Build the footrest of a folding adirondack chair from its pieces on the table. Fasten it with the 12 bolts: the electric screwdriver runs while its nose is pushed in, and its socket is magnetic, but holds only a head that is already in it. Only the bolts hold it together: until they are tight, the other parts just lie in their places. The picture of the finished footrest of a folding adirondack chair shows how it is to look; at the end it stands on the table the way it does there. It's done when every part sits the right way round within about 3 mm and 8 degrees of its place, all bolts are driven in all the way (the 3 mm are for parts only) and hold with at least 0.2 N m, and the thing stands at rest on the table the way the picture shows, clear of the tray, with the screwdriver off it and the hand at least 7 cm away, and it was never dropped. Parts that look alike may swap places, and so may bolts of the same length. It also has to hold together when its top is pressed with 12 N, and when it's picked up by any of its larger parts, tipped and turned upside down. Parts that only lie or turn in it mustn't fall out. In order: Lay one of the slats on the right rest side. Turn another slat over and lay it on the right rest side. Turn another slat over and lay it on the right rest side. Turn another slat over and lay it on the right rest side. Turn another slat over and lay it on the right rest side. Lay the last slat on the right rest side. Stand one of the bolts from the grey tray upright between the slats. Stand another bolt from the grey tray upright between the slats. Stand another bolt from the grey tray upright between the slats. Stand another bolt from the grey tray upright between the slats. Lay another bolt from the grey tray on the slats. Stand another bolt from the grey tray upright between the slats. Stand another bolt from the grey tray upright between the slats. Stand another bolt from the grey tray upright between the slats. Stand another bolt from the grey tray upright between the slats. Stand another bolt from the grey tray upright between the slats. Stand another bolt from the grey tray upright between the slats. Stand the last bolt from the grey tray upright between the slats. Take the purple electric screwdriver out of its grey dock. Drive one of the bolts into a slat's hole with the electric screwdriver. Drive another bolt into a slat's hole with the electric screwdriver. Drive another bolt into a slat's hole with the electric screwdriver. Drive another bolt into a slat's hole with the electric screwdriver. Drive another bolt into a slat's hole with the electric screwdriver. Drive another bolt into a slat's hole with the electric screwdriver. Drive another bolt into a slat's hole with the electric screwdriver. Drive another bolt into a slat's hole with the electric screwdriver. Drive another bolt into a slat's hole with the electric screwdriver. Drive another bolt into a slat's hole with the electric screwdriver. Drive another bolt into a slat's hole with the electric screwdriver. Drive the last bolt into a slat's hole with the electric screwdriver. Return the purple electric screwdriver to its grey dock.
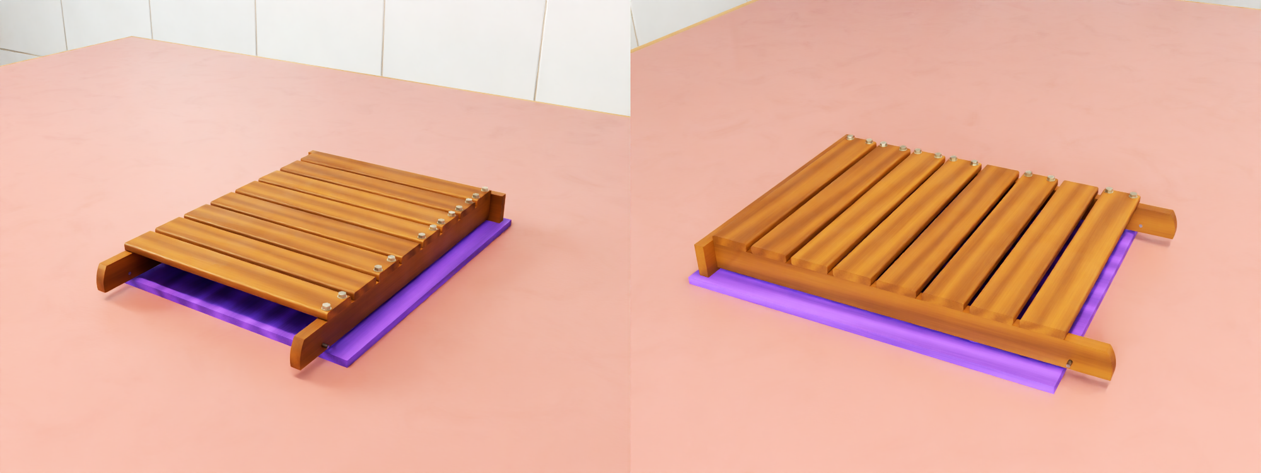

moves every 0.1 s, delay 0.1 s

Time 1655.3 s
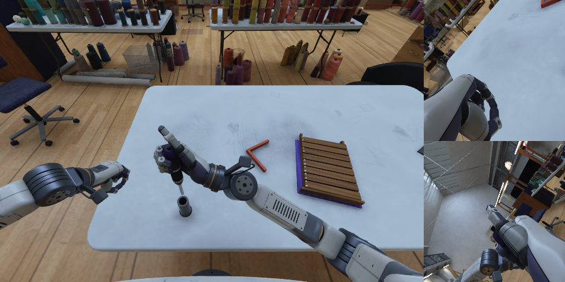C549 R464583301413475457460482590000t567595578i521535576m505534573r489532569l471545571e584628265 L424639317500600500466500406000t518459606i520448607m507455562r490457556l478458551e361576233 E500549

R497526499
R498525500
R499522501
R500520501
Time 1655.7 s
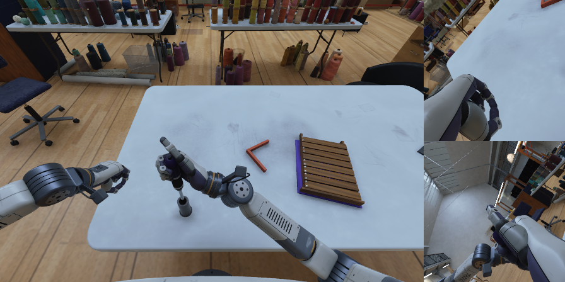C549 R463592301413475457460482590000t567595578i521535576m505534572r489532569l471545571e577634253 L424639317500600500466500406000t518459606i520448607m507455562r490457556l478458551e361576233 E500549

R500519501
R500520500
R501520500
R501521500
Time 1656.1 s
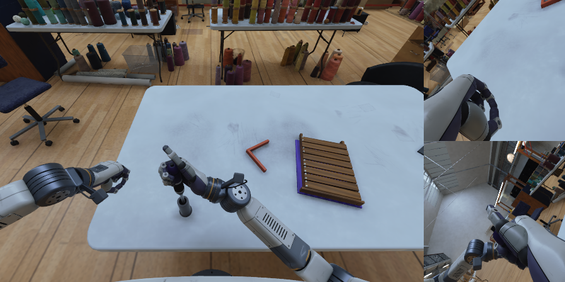C549 R463601301413475457460482590000t567595578i521535576m505534572r489532569l471545571e572637245 L424639317500600500466500406000t518459606i520448607m507455562r490457556l478458551e361576233 E500549

R501520500
R500520500
R500518500
R500515500
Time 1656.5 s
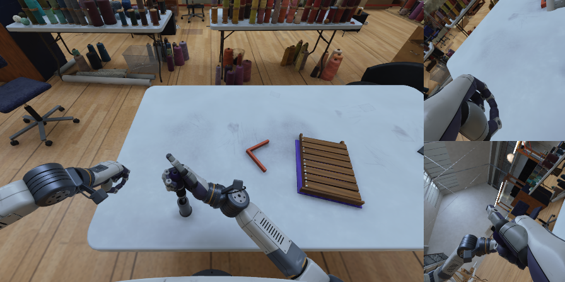C549 R463608301413475457460482590000t567595578i521535576m505534572r489532569l471545571e570637241 L424639317500600500466500406000t518459606i520448607m507455562r490457556l478458551e361576233 E500549

R500511499
R499506499
hold
hold
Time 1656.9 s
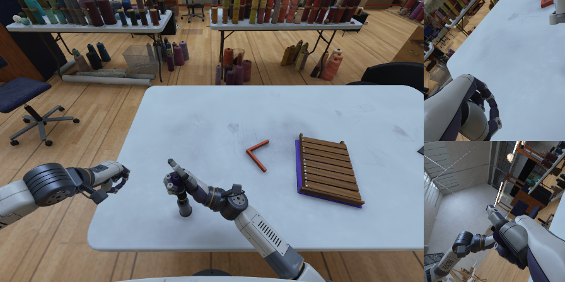C549 R463613301413475457460482590000t567595578i521536576m505534572r489532569l471545571e568638239 L424639317500600500466500406000t518459606i520448607m507455562r490457556l478458551e361576233 E500549

hold
hold
hold
hold
R500500500
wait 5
R500502499
R500504499
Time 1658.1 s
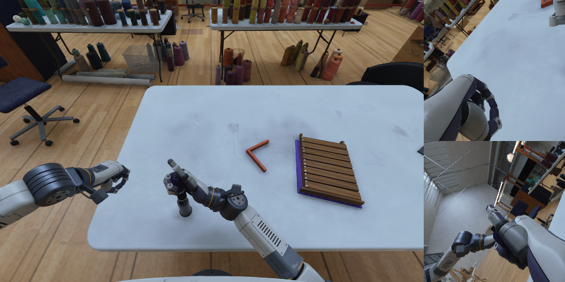C549 R463614301413475457460482590000t567595578i521536576m505534572r489532569l471545571e568638239 L424639317500600500466500406000t518459606i520448607m507455562r490457556l478458551e361576233 E500549

R500505499
R499505500
R499506500
R500506500
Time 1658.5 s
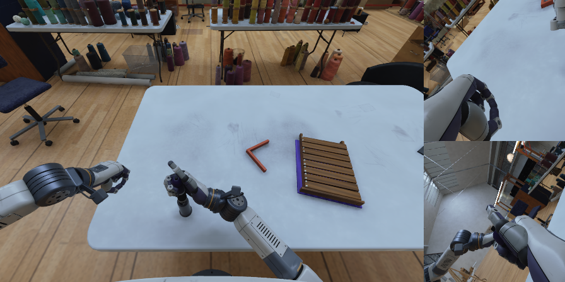C549 R463616301413475457460482590000t567595578i521536576m505534572r489532569l471545571e567638238 L424639317500600500466500406000t518459606i520448607m507455562r490457556l478458551e361576233 E500549

R500505500
R500505500
R500505500
R500505500
